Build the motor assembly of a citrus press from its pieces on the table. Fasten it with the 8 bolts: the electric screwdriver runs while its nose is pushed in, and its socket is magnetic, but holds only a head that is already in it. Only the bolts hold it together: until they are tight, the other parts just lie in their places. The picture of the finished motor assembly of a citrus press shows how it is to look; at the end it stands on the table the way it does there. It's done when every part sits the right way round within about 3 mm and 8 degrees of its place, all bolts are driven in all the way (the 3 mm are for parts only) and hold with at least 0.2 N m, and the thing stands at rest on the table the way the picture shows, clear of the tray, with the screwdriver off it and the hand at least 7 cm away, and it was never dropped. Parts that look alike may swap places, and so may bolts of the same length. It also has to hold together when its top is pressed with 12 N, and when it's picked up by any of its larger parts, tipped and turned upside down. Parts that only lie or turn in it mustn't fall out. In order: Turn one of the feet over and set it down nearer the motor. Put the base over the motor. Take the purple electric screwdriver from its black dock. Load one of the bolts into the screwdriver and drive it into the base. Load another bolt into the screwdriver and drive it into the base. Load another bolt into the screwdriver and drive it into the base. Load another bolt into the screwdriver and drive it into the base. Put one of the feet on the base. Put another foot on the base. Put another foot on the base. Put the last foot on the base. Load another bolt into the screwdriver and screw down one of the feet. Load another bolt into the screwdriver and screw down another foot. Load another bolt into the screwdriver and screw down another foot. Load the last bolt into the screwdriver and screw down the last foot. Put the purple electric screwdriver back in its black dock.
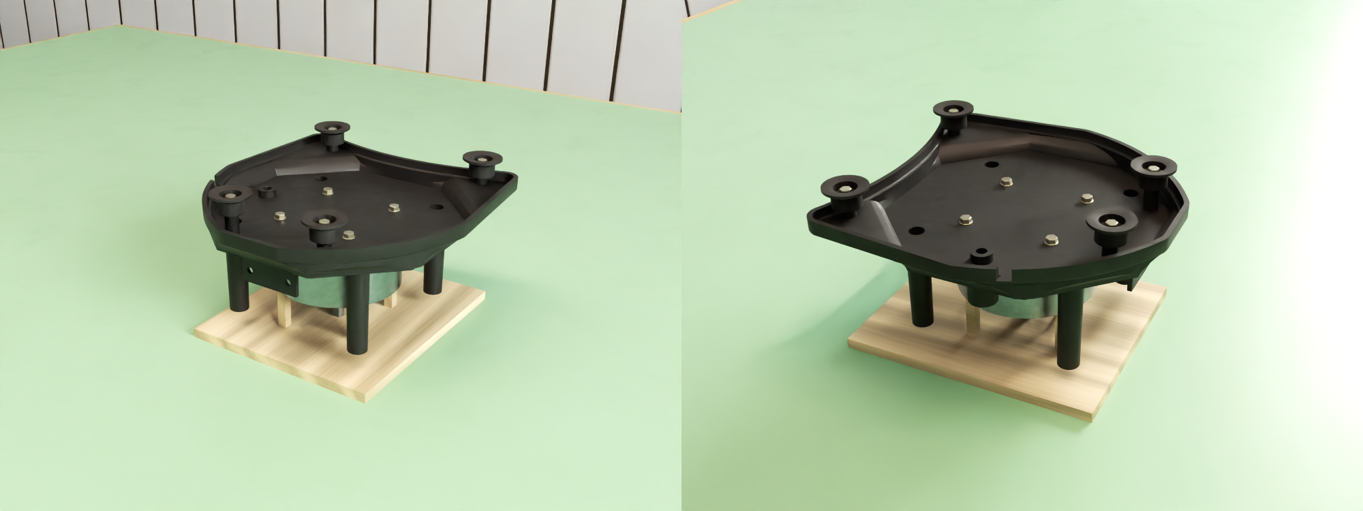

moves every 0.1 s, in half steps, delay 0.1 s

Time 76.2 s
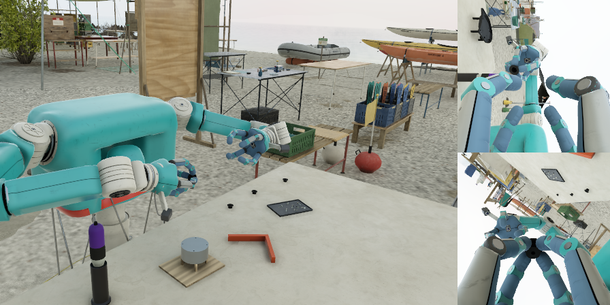C519 R484589474562523575425490565012t500487623i513500623m500513623r486500623e381587415 L508581498438500421556430456040t500527623i526500623m500474623r474500623e533600609

R573462560514496474500i494501497m499492496r507501497
R566464561513496475500i494501497m499492496r507501497
R552470549511496479500i494501497m499492496r507501497
R535478534508496484500i494501497m499492496r507501497
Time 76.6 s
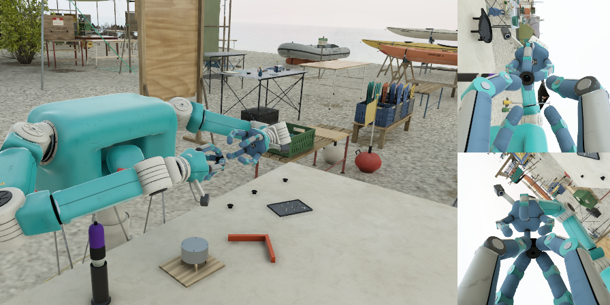C519 R499581487562502579421499562012t500487623i513500623m500513623r486500623e399596421 L508581498438500421556430456040t500527623i526500623m500474623r474500623e533600609

R519488519i494501497m499492496r507501497
R505496508502500497500i494501497m499492496r507501497
R499496502i494501497m499492496r507501497
Ri494501497m499492496r507501497
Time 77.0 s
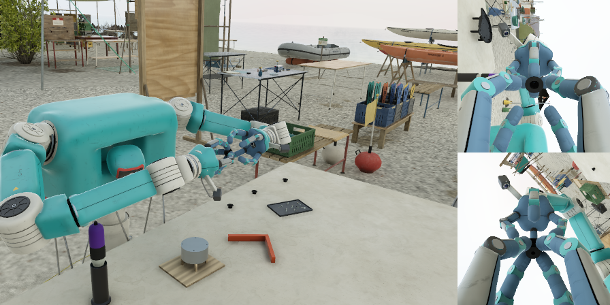C519 R501580489561499579421500561012t500487623i513500623m500513623r486500623e402598423 L508580497438500421556430456040t500527623i526500623m500474623r474500623e533600609

Ri494501497m499492496r507501497
Rm499492497r507501497
Rm499492497r507501497
Rr507501497
Ri494501497m499492496r507501497
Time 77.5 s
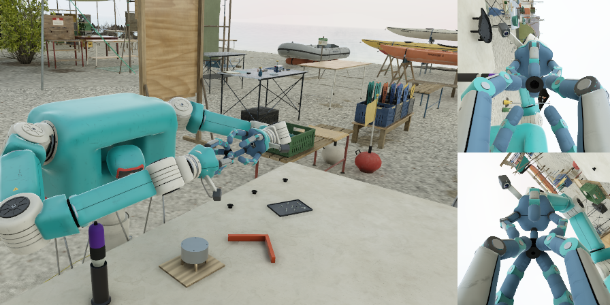C519 R501580489561500579421500561012t500487623i513500623m500512623r486500623e402598423 L508580498438500421556430456040t500527623i526500623m500474623r474500623e533600609

Rm499492496r507501497
Rm499492496r507501497
Rm499492496r507501497
Rm499492496r507501497
Rm499492496r507501497
Rm499492496r507501497
Rm499492496r507501497
Rm499492496
Rm499492496
Rm499492496
Rm499492496
Rm499492496
Rm499492496
Rm499492496
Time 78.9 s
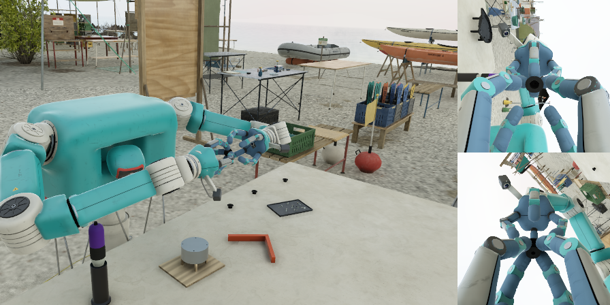C519 R501580488561500579421500561012t500487623i513500623m500512623r487500623e402598423 L508580498438500421556430456040t500527623i526500623m500474623r474500623e533600609

Rm499492496 Lt500498500i499500500m500502500r501500500
Rm499492496 L497498498t500497499i497500499m500504499r503500499
Rm499492496 L493496493t500494498i492500497m500509497r508500497
Rm499492496 L487496487t500493498i490500497m500510497r510500497
Rm499492496 L481496481
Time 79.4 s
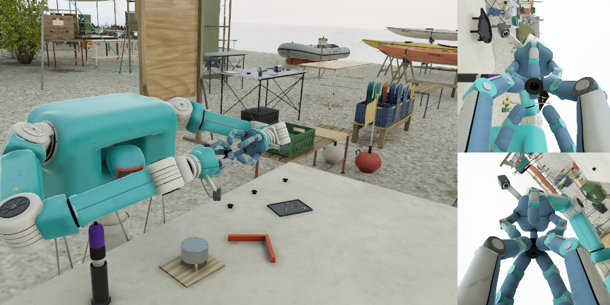C519 R501580488561500579421500561012t500487623i513500623m500512623r487500623e402598423 L507580496438500421556430456027t500521621i520500621m500481621r480500621e533600607

Rm499493496 L481496481t500503501i504500502m500495502r496500502
Rm499493496 L483496482t500505502i506500503r494500503
Rm499493496 L487496487t500504502
Rm499492496 L491496492
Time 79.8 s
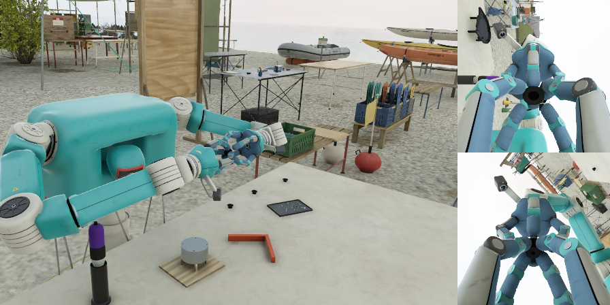C519 R501580488561500579421500561012t500487623i513500623m500513623r487500623e402598423 L503580492438500421556430456034t500524623i523500623m500477623r477500623e533600604

Rm499492497
Rm499493497
Rm499493496 L497498501t500498500i499500500m500501500r501500500
Rm499493496 Lt500490500i490500500m500509500r510500500
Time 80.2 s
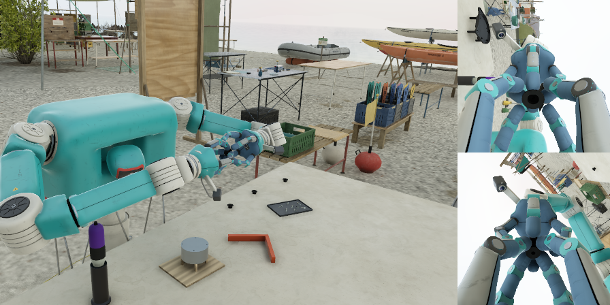C519 R501580489561500579421500561012t500487623i513500623m500512623r487500623e402598423 L503580491438500421556430456034t500523623i523500623m500476623r477500623e533599603

Rm499493496 Lt500488500i488500500m500511500r512500500
Rm499493497 Lt500493500i491500500r509500500
Rm499493497 Lt500497497i495500497m500504497r504500497
Rm499493497 Lt500494495i491500494m500507495r508500494
Rm499493497
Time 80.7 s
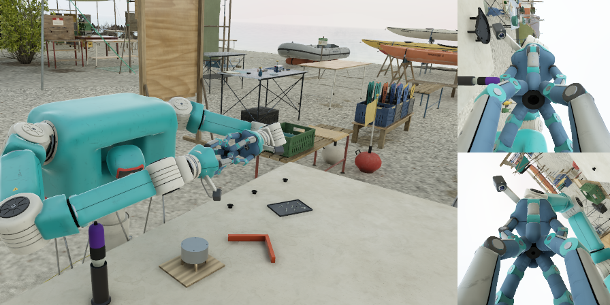C519 R501580489561500579421500561012t500487623i513500623m500512623r487500623e402598423 L503580491438500421556430456019t500516623i516500623m500484622r485500623e533599603

Lm500506497r507500496
Lt500495498i493500496r506500497
hold
hold
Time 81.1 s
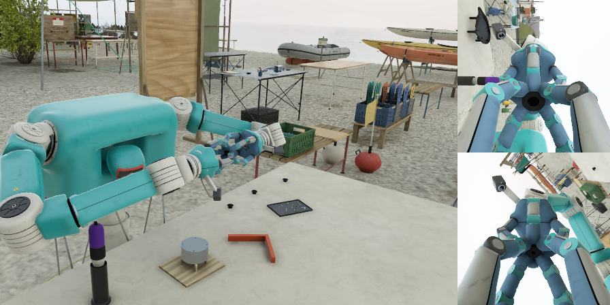C519 R501580489561500579421500561012t500487623i513500623m500512623r487500623e402598423 L503580491438500421556430456018t500516622i516500622m500484622r485500622e533599603

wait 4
Li493501497
Rt500503498i496500498m500495497r505500497 Li493501497r505501498
Rt500501499i499500499m500499499r501500499 Li493501497r505501498
Rt500499500i501500500m500501500r499500500 Li492501497r506501498
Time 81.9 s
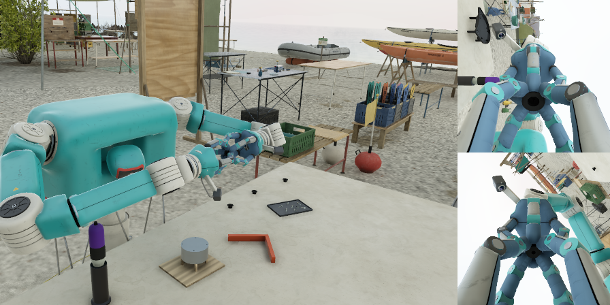C519 R501580489561500579421500561012t500487623i513500623m500513623r487500623e402598423 L503580491438500421556430456018t500516622i516500622m500484622r485500622e533599603

Rt500498500i503500500m500502500r497500500 Li493501496r506501497
Rt500497500m500503500 Li493501497r506501497
Li493501497r506501497
Lt500495498i493500497m500506497r507500497
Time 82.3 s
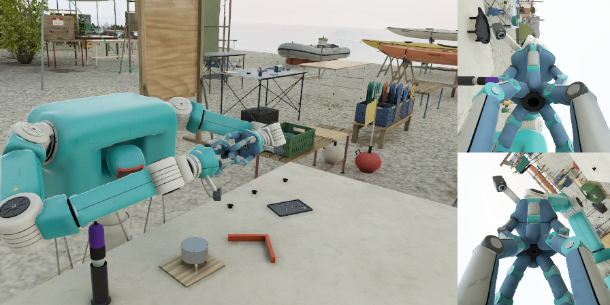C519 R501580488561500579421500561017t500484623i515500623m500515623r485500623e402598423 L503580491438500421556430456014t500513622i513500621m500486621r487500621e533599603

Ri501500500r498500500
R497498501
R492498495 Lm500505498r505500498
R485498486
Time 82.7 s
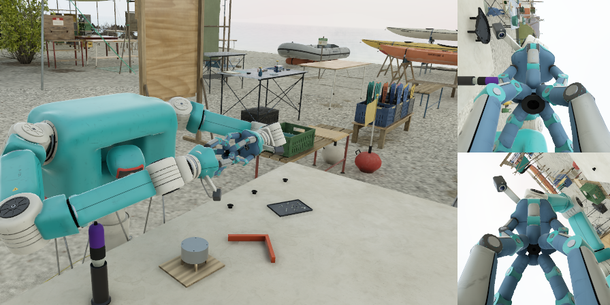C519 R500580487561500579421500561019t500484623i516500623m500516623r483500623e401598423 L503580491438500421556430456013t500513621i513500621m500486621r487500621e533599603

R475498472
R469498464r501500500
R473498468
R481498481
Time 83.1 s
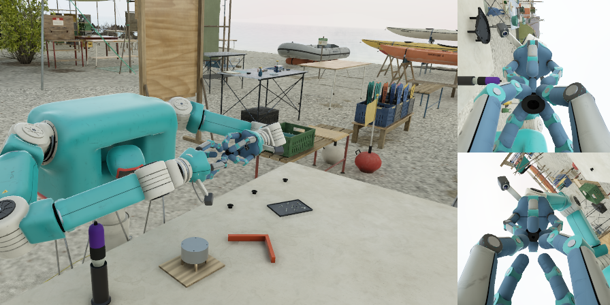C519 R495581481561500579421500561019t500484623i516500623m500516623r483500623e395600420 L503580491438500421556430456013t500513621i513500621m500486621r487500621e533599603

R490498494
hold
hold
hold
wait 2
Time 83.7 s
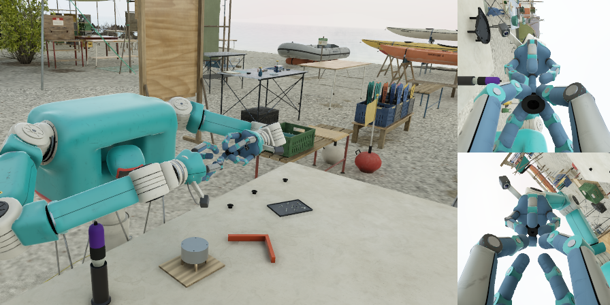C519 R494581480561500579421500561019t500484623i516500623m500516623r484500623e394600420 L503580491438500421556430456013t500513621i513500621m500486621r487500621e533599603

hold
hold
hold
hold
hold
Lr506500497
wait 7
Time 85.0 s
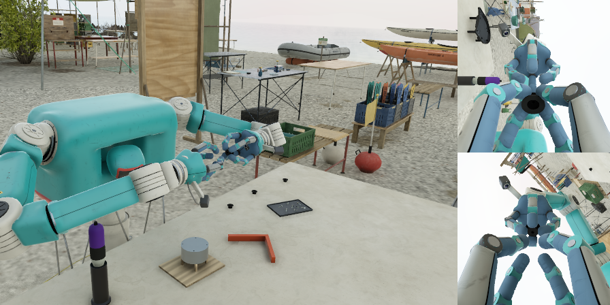C519 R494581480561500579421500561019t500484623i516500623m500516623r484500623e394600420 L503580491438500421556430456013t500513621i513500621m500486621r487500621e533599603

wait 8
Li494499497
Li494499497
Li494499497
Li494499498r505499498
Li494499498r505499498
Li494499497
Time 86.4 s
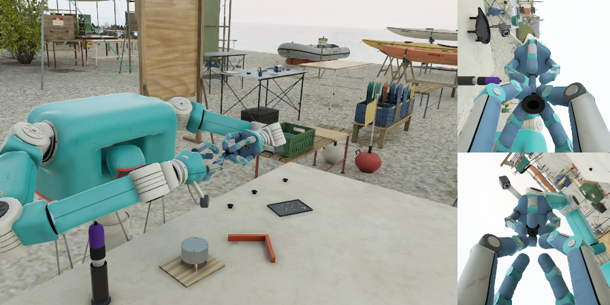C519 R494581480561500579421500561019t500484623i516500623m500516623r484500623e394600420 L503580491438500421556430456013t500513621i513500621m500486621r487500621e533599603

Li494499497r506499497
Li494499497r506499497
Li494499497r506499497
Li494499497r506499497
Li494499497r505499497
Li494499497r505499497
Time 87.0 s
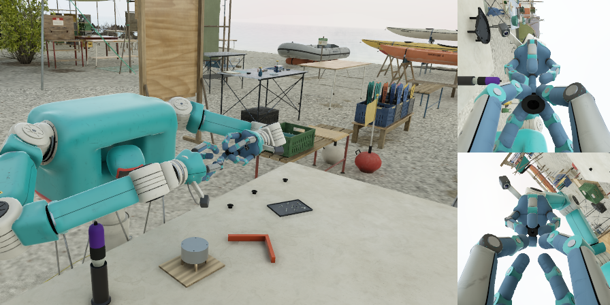C519 R494581480561500579421500561019t500484623i516500623m500516623r484500623e394600420 L503580491438500421556430456013t500513621i512500621m500486621r487500621e533599603

Li494499497r505499498
Lt500497499i494499497r505499498
Li494499497r506499498
Li494499497r506499497
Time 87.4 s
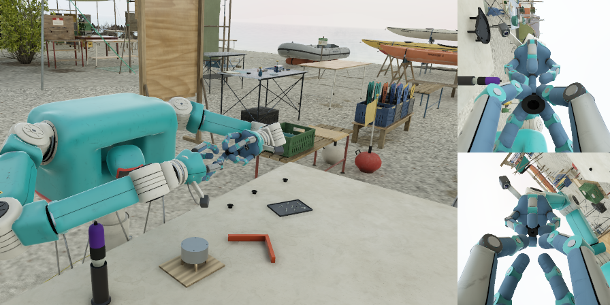C519 R494581480561500579421500561019t500484623i516500623m500516623r484500623e394600420 L503580491438500421556430456013t500513622i512500621m500487621r487500621e533599603

Li494499497r506499497
Li494499497r506499497
Li494499497r505499497
Li494499497r505499497
Li494499497r505499497
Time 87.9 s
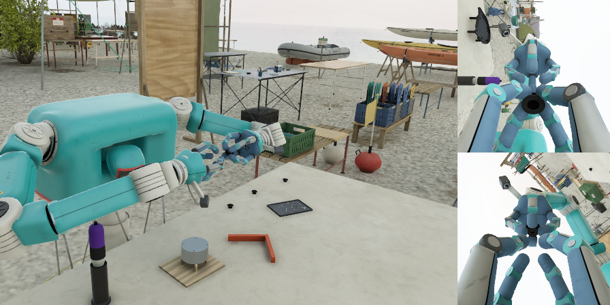C519 R494581480561500579421500561019t500484623i516500623m500516623r484500623e394600420 L503580491438500421556430456013t500513622i512500621m500487621r487500621e533599603

Li494499497r505499498
Li494499497r505499498
Lt500497498i494499497r505499498
Li494499497r506499498
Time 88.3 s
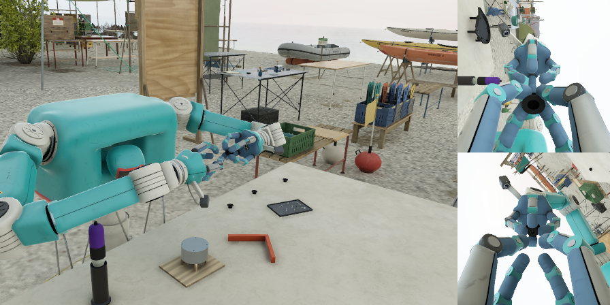C519 R494581480561500579421500561019t500484623i516500623m500516623r484500623e394600420 L503580491438500421556430456013t500513622i512500621m500487621r487500621e533599603

Li494499497r506499497
Li494499497r506499498
Li494499497r505499498
Li494499497r505499498
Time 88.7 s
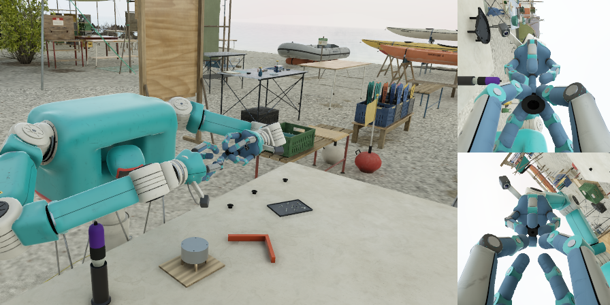C519 R494581480561500579421500561019t500484623i516500623m500516623r484500623e394600420 L503580491438500421556430456013t500513621i512500621m500487621r487500621e533599603

Li494499497r506499498
Li494499497r506499497
Li494499497r506499497
Li494499497r506499497
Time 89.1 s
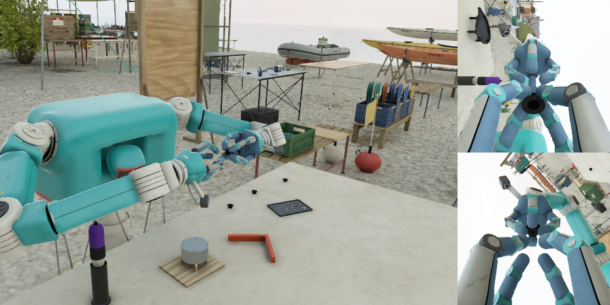C519 R494581480561500579421500561019t500484623i516500623m500516623r484500623e394600420 L503580491438500421556430456013t500513621i512500621m500487621r487500621e533599603

Li494499497r505499498
Li494499497r505499498
Li494499497m499504499r505499497
Li494499497r506499497
Li494499497r506499497
Li494499497r506499497
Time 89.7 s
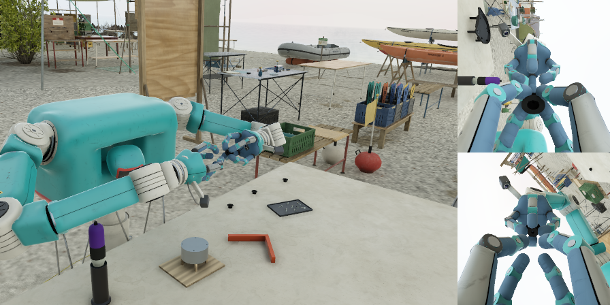C519 R494581480561500579421500561019t500484623i516500623m500516623r484500623e394600420 L503580491438500421556430456013t500513621i512500621m500487622r487500621e533599603

Li494499497r506499497
Li494499497m499505498r506499497
Li494499497r505499497
Li494499497r505499497
Li494499497m499504498r505499498
Li494499497m499504498r506499498
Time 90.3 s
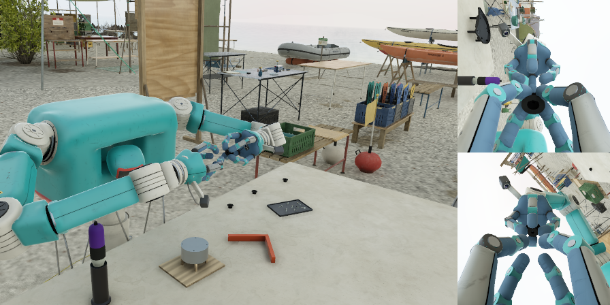C519 R494581480561500579421500561019t500484623i516500623m500516623r484500623e394600420 L503580491438500421556430456012t500513621i512500621m500487621r487500621e533599603

Lt500498499i494499497m499504498r506499498
Li494499497m499505497r506499497
Li494499497m499505497r506499497
Li494499497m499504498r506499497
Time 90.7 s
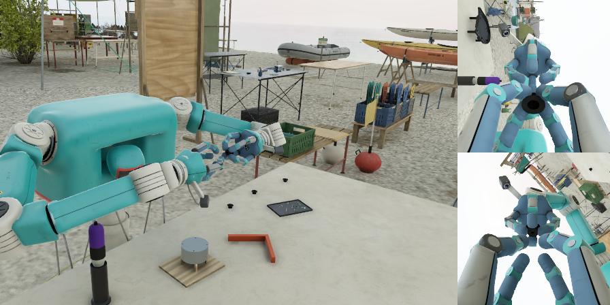C519 R494581480561500579421500561019t500484623i516500623m500516623r484500623e394600420 L503580491438500421556430456012t500513621i512500621m500487621r487500621e533599603

Li494499497m499504498r505499497
Li494499497m499504498r505499497
Li494499497m499504498r506499497
Li494499497m499504498r506499497
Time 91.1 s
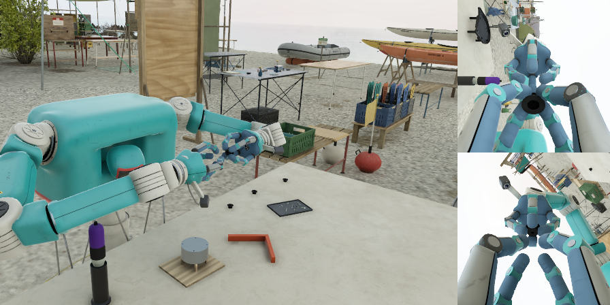C519 R494581480561500579421500561019t500484623i516500623m500516623r484500623e394600420 L503580491438500421556430456012t500513621i512500621m500487621r487500621e533599603

Li494499497m499504498r506499498
R495498497496500502500 L501496506i494499497m499504498r505499498
R483500489490500508500 L511496516i494499497m499504498r506499497
R466502479480500516500 L512508529505500496500i494499497m499504498r506499497
R444506465467500526500 L505536541519500486500i494499497m499504498r506499497
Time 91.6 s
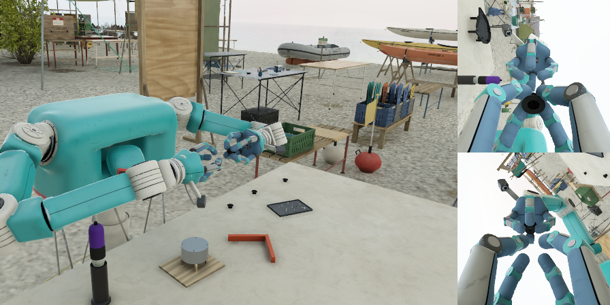C519 R489582476561513578421499561019t500484623i516500623m500516623r484500623e390594418 L505582495439504421554430454013t500513621i512500621m500487621r487500621e533599606

R428508452455500533500 L492562550532500475500i494499497m499504498r505499497
R418512446450500537500 L480576547539500468500i494499497m499504498r505499497
R417514445449500539500 L473582542542500467500i494499497m499504498r506499497
R417514445448500541500 L473586539543500466500i494499497m499504498r506499498
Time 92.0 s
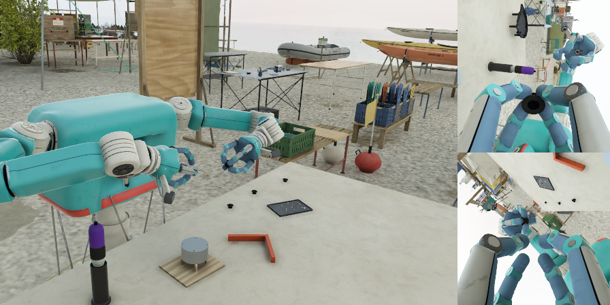C519 R474586466553550568421500562019t500484623i516500623m500516623r484500623e376573415 L502598504442535426541434437012t500513621i512500621m500487621r487500621e534587615

R418512446448500541500 L473584539543500466500i494499497m499504498r506499498
R418514446448500541500 L473584539543500466500i494499497m499504498r506499497
R418516446448498541500 L473584539545500467500i494499497m499504498r506499497
R422516448448498541500 L473584539545502467500i494499497m499504498r506499497e502456463
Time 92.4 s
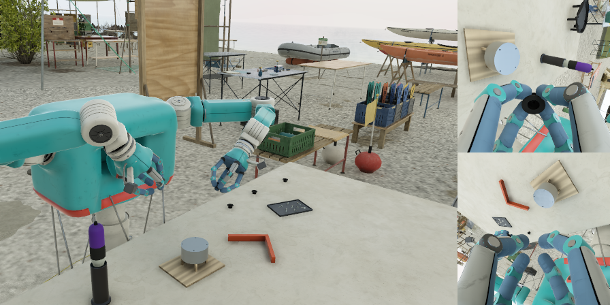C519 R454591452529588537421500562019t500484623i516500623m500516623r484500623e369560417 L495620514457573446525452416012t500513621i512500621m500487621r487500621e534575614

R425516450451500540500e492464509 L474582538543502466500i494499497m499504498r506499497
R425516450452500538500 L474584538543500466500i494499497m499504498r506499497
R432512457457498534500 L473584539543500466500i494499497m499504498r506499497
R451510469468498525500 L471586543543500466500i494499497m499504498r506499497
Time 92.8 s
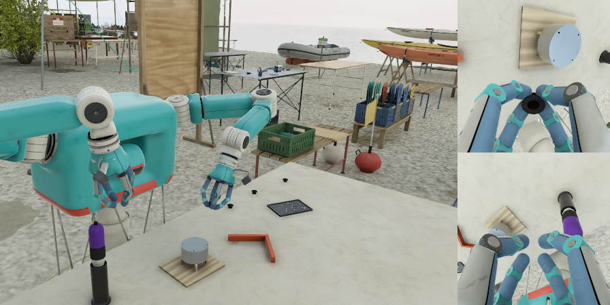C519 R440595442507599509421500562019t500484623i516500623m500516623r484500623e367554419 L491638522475592470515473405012t500513621i512500621m500487621r487500621e535570601

R474502481480500516500 L473580542542500467500i494499497m499504498r506499497
R488498493 L475576543538498470500i494499497m499504498r506499497
L481570538529500476500i494499497m499504498r506499497
L488558526519500486500i494499497m499504498r506499497
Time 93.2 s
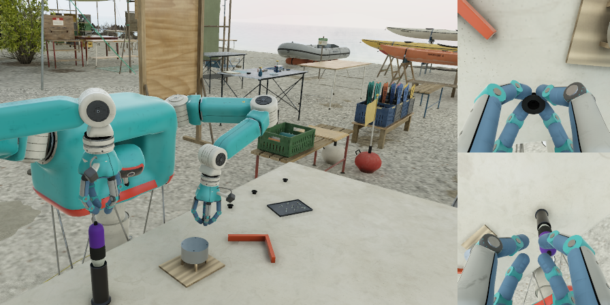C519 R436596439500600500421500562019t500484623i516500623m500516623r484500623e367554419 L486657532498600498512498401012t500513621i512500621m500487621r487500621e533575584

L494546513509500494500i494499497m499504498r506499497
L498534503i494499497m499504498r506499497
L498524499i494499497m499504498r506499497
L499514502i494499497m499504498r506499497
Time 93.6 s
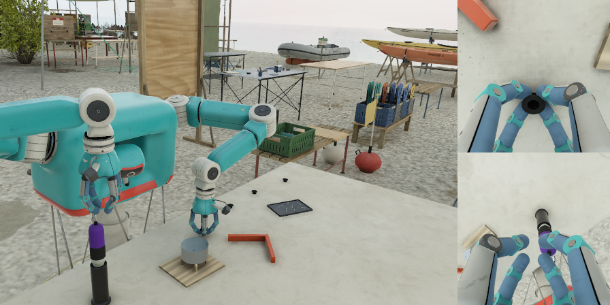C519 R436596439500600501421499562019t500484623i516500623m500516623r484500623e367554419 L486664533499600500512501401012t500513621i512500621m500487621r487500621e532581580

L500506500i494499497m499504498r506499497
Li494499496m499504498r506499497
Lt500499499i496499498m499502499r503499498
L499496502t500499500i499500500m500501500r501500500
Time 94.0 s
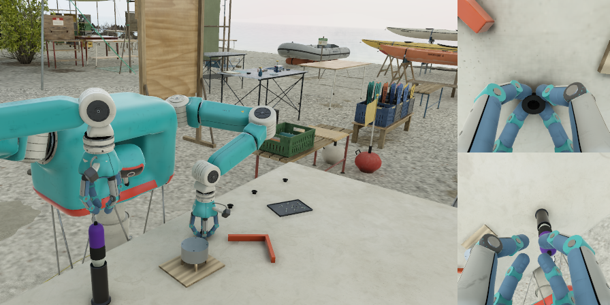C519 R436596439500600501421499562019t500484623i516500623m500516623r484500623e368554419 L486665533499600500512500401012t500513621i512500621m500487621r487500621e532582580

Lt500501500i501500500m500499500r499500500
Lt500503500i503500500m500497500r498500500
Lt500504500i504500500m500496500r496500500
Lt500507500i507500500m500493500r493500500
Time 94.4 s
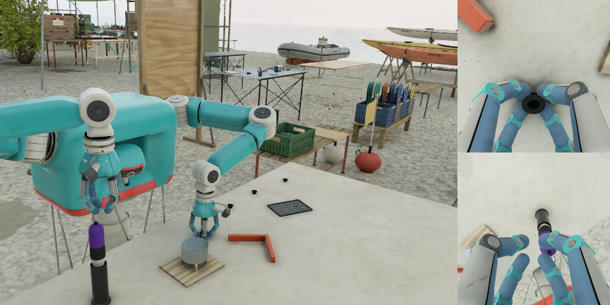C519 R436596439500600501421499562019t500484623i516500623m500516623r484500623e368554419 L486665533499600500512500401019t500516621i516500621m500484621r484500621e532581580

Lt500509501i510500501m500491501r490500501
Lt500508502i509500502m500492502r491500502
Lm500494501
Lt500503501i504500501m500496501r496500501
